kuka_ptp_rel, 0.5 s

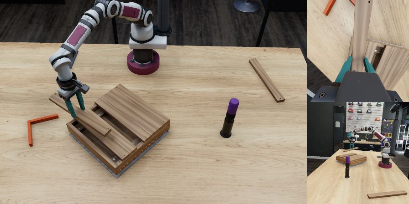R joints 27 49 59 -20 85 71, 475 -217 166, 4 6 -100, -83 55 0, 37. Camera 1241 123 1080, -67 -4 -74, -5 100 -1

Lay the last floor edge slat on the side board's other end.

PTP_REL {A1 -7.23, A2 16.44, A3 -25.80, A4 -3.51, A5 10.42, A6 10.21}
GRIP(27.4)
